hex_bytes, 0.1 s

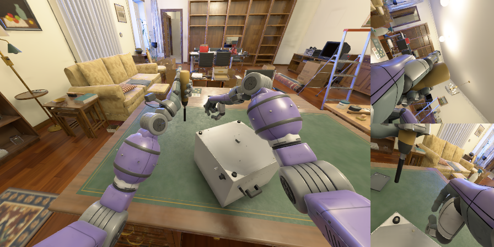R 114 307 468, -21 98 1, -57 -14 81, 1, tips 17 35 106, 18 59 108, 7 43 74, -10 40 66. L 46 137 454, 90 -38 20, 23 4 -97, 0, tips 66 -95 79, 21 -32 78, 5 -27 63, -11 -27 54. Base. Head 7 36. Camera 556, 0 59 81, 100 0 0

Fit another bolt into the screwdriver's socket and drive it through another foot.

800800800800800800FCD800800800800800800800800800800800800800800800800800800FFF8008008008008008008008008008008008008178AD800800800
